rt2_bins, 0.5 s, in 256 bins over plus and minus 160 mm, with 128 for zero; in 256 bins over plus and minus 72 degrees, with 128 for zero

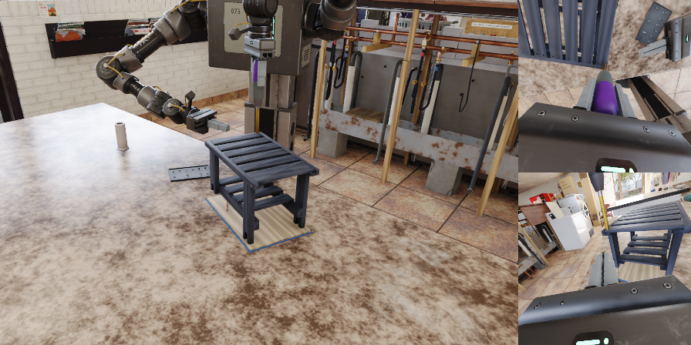R 366 1 186, 17 98 -8, 99 -17 0, 2. L 404 126 363, 0 0 -100, -71 -71 0, 33. Base. Camera 1478 517 624, -85 -30 -44, -35 94 3

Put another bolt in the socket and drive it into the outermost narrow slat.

0 128 128 128 128 128 128 255 128 128 143 128 128 128 255 128 128 128
